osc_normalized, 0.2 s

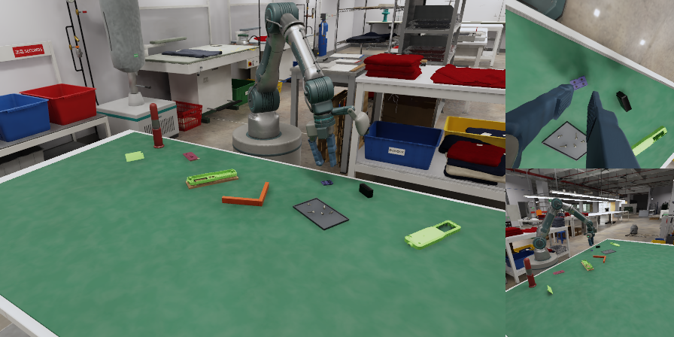R 369 456 86, -2 22 -97, -10 97 22, 28. Base. Camera 1442 803 588, -77 -47 -43, -52 86 -2

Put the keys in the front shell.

[-0.005, -0.010, -0.003, -0.004, -0.004, 0.229, 0.38, 0.000, 0.000, 0.000]
